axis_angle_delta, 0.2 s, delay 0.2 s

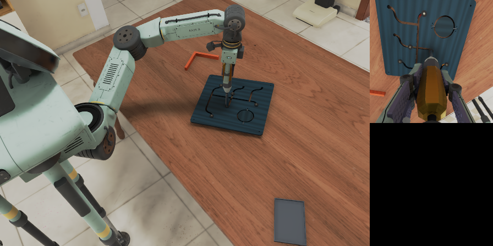R 777 2 197, -7 8 -99, -75 -66 0, 33. Base. Camera 178 -700 1014, 31 57 -76, 80 -58 -11

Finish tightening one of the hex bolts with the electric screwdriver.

position: 0.0 0.0 -0.2; rotation: 0.04 -0.94 -0.35 0.1; gripper: 0.0
